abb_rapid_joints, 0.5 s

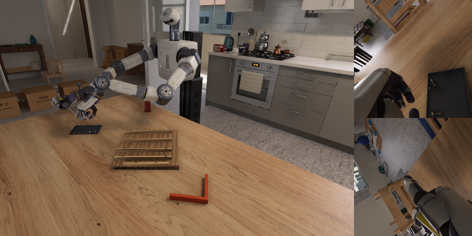R joints 71 9 -94 42 -20 -36 -95, 870 -101 133, 87 25 43, 49 -34 -80, 0, tips 68 93 80, 21 45 85, 5 41 82, -11 40 79, -29 45 76. L joints 58 22 -39 68 31 -74 24, 739 203 77, 0 0 -100, -100 1 0, 2, tips 17 -34 106, 18 -60 108, 6 -43 74, -10 -40 66, -21 -39 60. Torso joints 604. Base. Camera 914 1274 564, -52 -74 -43, -82 57 1
T_ROB_R: MoveAbsJ [70.9,9.0,-93.8,42.3,-19.9,-36.2,-94.7], vmax, fine, tool0;
T_ROB_R: g_MoveTo 0.0;
T_ROB_R: Set_thumb [68.2,93.4,79.6];
T_ROB_R: Set_index [21.5,44.5,84.8];
T_ROB_R: Set_middle [4.8,41.4,81.6];
T_ROB_R: Set_ring [-11.0,39.6,78.7];
T_ROB_R: Set_little [-28.7,45.2,75.7];
T_ROB_L: MoveAbsJ [57.8,21.7,-39.1,68.2,31.3,-74.2,24.2], vmax, fine, tool0;
T_ROB_L: g_MoveTo 2.4;
T_ROB_L: Set_thumb [17.4,-34.1,106.2];
T_ROB_L: Set_index [18.4,-59.9,108.0];
T_ROB_L: Set_middle [5.8,-43.2,74.2];
T_ROB_L: Set_ring [-10.0,-40.2,66.0];
T_ROB_L: Set_little [-21.3,-39.4,59.9];
Set_torso [603.9];
Set_base [0.0,0.0,0.0];

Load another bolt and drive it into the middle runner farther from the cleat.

T_ROB_R: MoveAbsJ [73.5,16.8,-92.3,48.1,-13.9,-38.5,-99.8], vmax, fine, tool0;
T_ROB_R: Set_thumb [65.2,94.7,80.8];
T_ROB_R: Set_index [21.5,43.1,80.3];
T_ROB_R: Set_middle [4.8,41.7,76.4];
T_ROB_R: Set_ring [-11.0,39.7,72.8];
T_ROB_R: Set_little [-28.8,45.2,74.0];
T_ROB_L: MoveAbsJ [58.2,26.0,-36.6,64.9,49.4,-70.3,-5.3], vmax, fine, tool0;
T_ROB_L: g_MoveTo 2.8;
T_ROB_L: Set_thumb [17.5,-34.0,106.2];
T_ROB_L: Set_index [17.9,-60.2,108.2];
T_ROB_L: Set_middle [5.7,-43.2,74.4];
T_ROB_L: Set_ring [-10.0,-40.1,65.9];
T_ROB_L: Set_little [-21.2,-39.4,60.0];
Set_base [0.0,0.1,0.0];
